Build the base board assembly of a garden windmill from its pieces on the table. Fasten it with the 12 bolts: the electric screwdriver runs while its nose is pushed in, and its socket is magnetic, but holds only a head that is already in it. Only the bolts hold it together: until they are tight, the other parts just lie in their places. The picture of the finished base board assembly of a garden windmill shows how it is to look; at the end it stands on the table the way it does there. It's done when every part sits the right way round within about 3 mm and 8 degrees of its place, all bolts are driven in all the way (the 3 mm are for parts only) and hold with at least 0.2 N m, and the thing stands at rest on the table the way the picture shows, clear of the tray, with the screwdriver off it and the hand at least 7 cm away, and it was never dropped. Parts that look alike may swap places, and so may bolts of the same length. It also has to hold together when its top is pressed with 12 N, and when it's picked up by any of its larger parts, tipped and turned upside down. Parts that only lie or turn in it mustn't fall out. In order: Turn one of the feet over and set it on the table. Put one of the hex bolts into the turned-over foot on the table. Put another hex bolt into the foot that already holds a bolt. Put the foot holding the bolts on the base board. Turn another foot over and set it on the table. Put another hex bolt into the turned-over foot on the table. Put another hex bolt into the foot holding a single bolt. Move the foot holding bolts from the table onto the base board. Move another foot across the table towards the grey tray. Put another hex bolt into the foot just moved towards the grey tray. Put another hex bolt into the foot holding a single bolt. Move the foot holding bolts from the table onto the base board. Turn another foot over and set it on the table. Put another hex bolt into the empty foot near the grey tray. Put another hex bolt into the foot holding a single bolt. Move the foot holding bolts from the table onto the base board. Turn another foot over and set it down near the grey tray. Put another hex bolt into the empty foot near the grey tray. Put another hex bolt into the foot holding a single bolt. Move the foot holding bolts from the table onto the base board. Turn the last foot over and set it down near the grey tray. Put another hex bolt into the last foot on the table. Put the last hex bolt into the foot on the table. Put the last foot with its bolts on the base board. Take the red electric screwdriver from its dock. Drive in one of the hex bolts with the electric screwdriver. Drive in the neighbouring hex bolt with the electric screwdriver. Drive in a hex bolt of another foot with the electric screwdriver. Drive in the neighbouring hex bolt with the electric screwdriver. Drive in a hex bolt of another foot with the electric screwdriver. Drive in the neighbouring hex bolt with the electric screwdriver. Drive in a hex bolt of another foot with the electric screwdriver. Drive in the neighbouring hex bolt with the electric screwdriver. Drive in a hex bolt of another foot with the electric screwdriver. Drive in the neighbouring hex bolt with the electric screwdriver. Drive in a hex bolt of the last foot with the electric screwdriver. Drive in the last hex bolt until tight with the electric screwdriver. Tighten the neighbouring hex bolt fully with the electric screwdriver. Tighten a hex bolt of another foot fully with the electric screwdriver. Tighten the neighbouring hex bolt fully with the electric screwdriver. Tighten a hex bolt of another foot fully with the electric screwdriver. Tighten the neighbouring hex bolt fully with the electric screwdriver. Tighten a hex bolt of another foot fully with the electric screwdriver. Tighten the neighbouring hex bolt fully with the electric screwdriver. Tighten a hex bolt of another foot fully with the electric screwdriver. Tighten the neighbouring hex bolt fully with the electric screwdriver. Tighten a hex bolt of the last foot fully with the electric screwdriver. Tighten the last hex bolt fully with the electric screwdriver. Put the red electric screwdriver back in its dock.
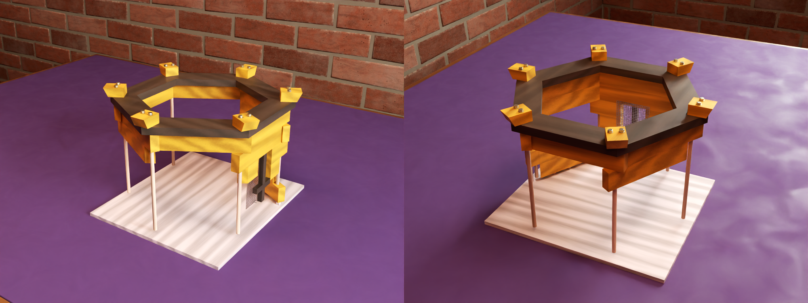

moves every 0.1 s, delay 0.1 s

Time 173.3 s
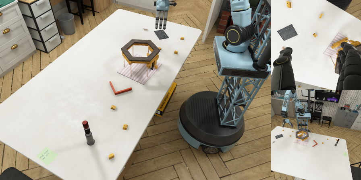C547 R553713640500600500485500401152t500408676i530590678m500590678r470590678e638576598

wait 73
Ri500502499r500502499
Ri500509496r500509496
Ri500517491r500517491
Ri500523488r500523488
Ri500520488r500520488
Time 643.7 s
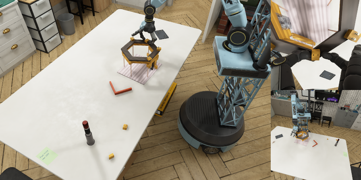C547 R524736603496600503429495570034t500470658i530622659m500528660r470625657e608586587

Rt500504500m500495500
Rt500503500m500495500
Rm500495500
Rt500503500m500495500
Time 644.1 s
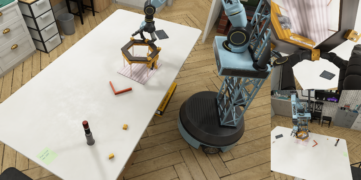C547 R524736603496600503429495570024t500475658i530621660m500522660r470625657e608586587

Rt500503500m500495500
Rt500504500m500495500
Rt500504500m500495500
Rt500504500m500494500
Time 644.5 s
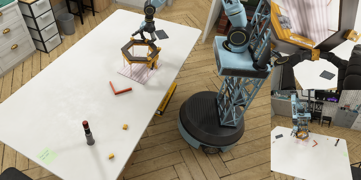C547 R524736603496600504429495570017t500478658i530621660m500517660r470625657e608586587

Rt500500499m500497498r500499501
Rt500501499i500499500m500496497r500494505
Rt500502499i500499501m500496498r500493506
Rt500501500i500501499m500499500r500498501
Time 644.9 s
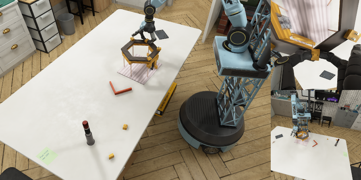C547 R524736603496600504429495570015t500478658i530619662m500517660r470622659e608586587

R500500500t500500501i500504497m500501501r500504496
Rt500499500i500504497m500502500
Rt500498500m500502500r500504497
Rt500497500m500503500
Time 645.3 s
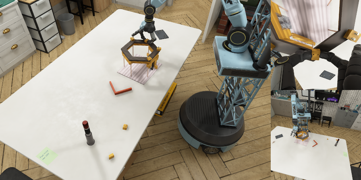C547 R524736603496600504429495570017t500478658i530621660m500518661r470624657e608586587

Rt500496500m500503500
Rt500494501i500502498m500506500
Rt500490502i500503497m500508499
Rt500491501i500504496m500507499
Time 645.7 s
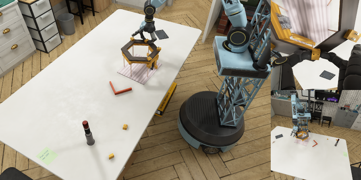C547 R524736603496600504429495570026t500474657i530620661m500523661r470625657e608586587

Rt500491501
hold
hold
hold
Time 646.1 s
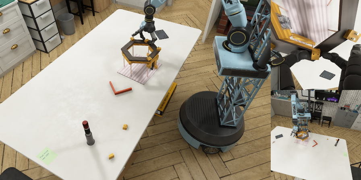C547 R524736603496600503429495570039t500466657i530620661m500529660r470625657e608586587

hold
Rt500500501
hold
Rt500501501
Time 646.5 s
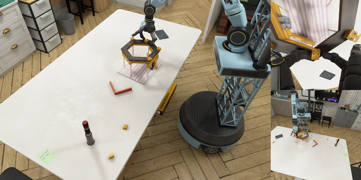C547 R524736603497600503429495570040t500465658i530620661m500529660r470625657e608586587

hold
Rt500502500
hold
Rt500502500
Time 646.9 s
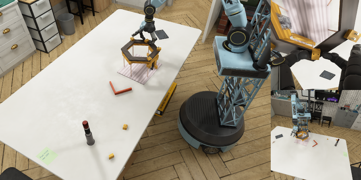C547 R524736603497600503429495570039t500466658i530620661m500529660r470625657e608586587

hold
hold
hold
hold
R500497500
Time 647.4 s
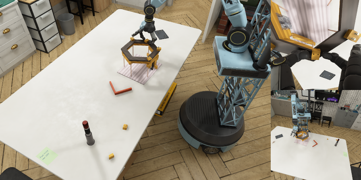C547 R524736603497600503429495570038t500468658i530620661m500529660r470625657e608586587

R500490500
R500484500t500501500i500503497e510494500
R501483500
R501488500
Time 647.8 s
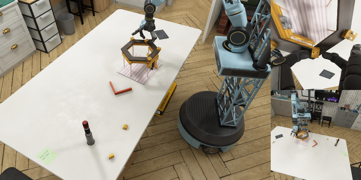C547 R524732603496600504429495570037t500468658i530620661m500529660r470625657e610585586

R500494500i500503497
Ri500506494
hold
hold
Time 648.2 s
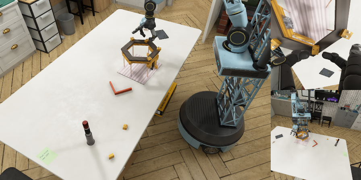C547 R524729603496600504429495570037t500469658i530618663m500529660r470625657e612583586

hold
hold
hold
hold
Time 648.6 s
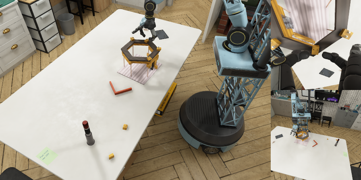C547 R524729603496600504429495570037t500469658i530619662m500529660r470625657e612583586

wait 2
R500501500
R499505499500502500500
R499509499500503500500
R499510499500503500500
R500509500500503500500
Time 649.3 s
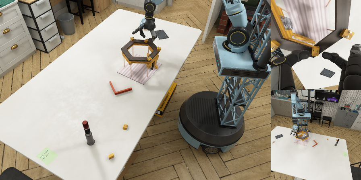C547 R524731603497600504431495572037t500469658i530619662m500529660r470625657e611584586

R500507500500503500500
R500506500500502500500
R499505500
R499503500500501500500
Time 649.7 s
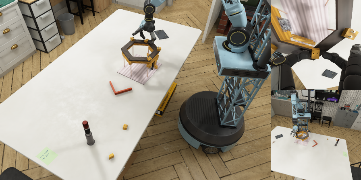C547 R523734603497600504433495574037t500469658i530619662m500529660r470625657e609586586

R499502500
R500501500
hold
hold
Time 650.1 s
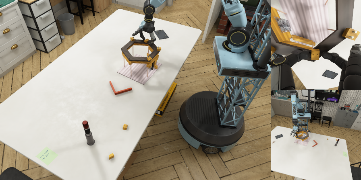C547 R523736603497600504434495575037t500469658i530619662m500529660r470625657e608586586

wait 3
Rt500504500m500497500
Rt500505500m500495500
hold
Rt500504500m500495500
Rm500495500
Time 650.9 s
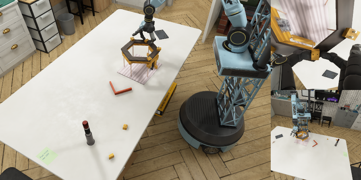C547 R523736603497600504434495575028t500473658i530619662m500525660r470625657e608586586

Rt500503500m500495500
Rt500503500m500495500
Rt500504500m500495500
Rt500504500m500495500
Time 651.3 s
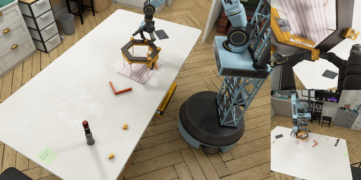C547 R523735603497600504434495575020t500476658i530619662m500519660r470625657e608586586

Rt500500499m500499499
Rt500502498i500503497m500497498r500495504
Ri500501499m500496498r500493506
Rt500502499i500499500m500497499r500493506
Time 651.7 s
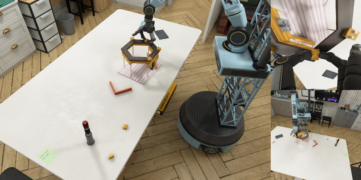C547 R523736603497600504434495575017t500477658i530618663m500517660r470622659e608586586

Rr500492506
Ri500501499r500493505
hold
Rr500496502
